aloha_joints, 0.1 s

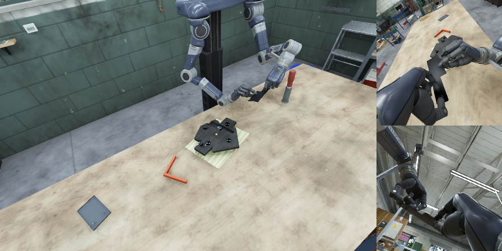R joints -64 -16 35 71 19 71 -6, 462 -114 202, 96 28 3, -1 -5 100, 0, tips 16 40 124, 19 51 125, 6 44 72, -10 40 64, -21 39 58. L joints -4 37 -18 82 43 -96 -35, 470 -19 203, -17 -2 -99, -33 94 4, 10, tips 18 -29 107, 18 -63 108, 6 -45 62, -10 -44 56, -22 -42 51. Torso joints 650. Base. Camera 1061 -827 829, -67 30 -68, 51 85 -12
[-0.064, 0.639, -0.311, 1.430, 0.752, -1.675, -0.608, 0.10, 0.018, -0.029, 0.107, 0.018, -0.063, 0.108, 0.006, -0.045, 0.062, -0.010, -0.044, 0.056, -0.022, -0.042, 0.051, -1.119, -0.275, 0.616, 1.233, 0.326, 1.240, -0.097, 0.00, 0.016, 0.040, 0.124, 0.019, 0.051, 0.125, 0.006, 0.044, 0.072, -0.010, 0.040, 0.064, -0.021, 0.039, 0.058, 0.650, 0.000, 0.000, 0.000]

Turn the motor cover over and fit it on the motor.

[-0.063, 0.639, -0.311, 1.431, 0.753, -1.674, -0.607, 0.00, 0.018, -0.036, 0.103, 0.019, -0.055, 0.103, 0.006, -0.045, 0.063, -0.010, -0.044, 0.055, -0.022, -0.042, 0.051, -1.119, -0.275, 0.615, 1.233, 0.325, 1.240, -0.097, 0.00, 0.017, 0.053, 0.119, 0.020, 0.036, 0.119, 0.006, 0.044, 0.069, -0.010, 0.040, 0.061, -0.020, 0.039, 0.055, 0.650, 0.000, 0.000, 0.000]
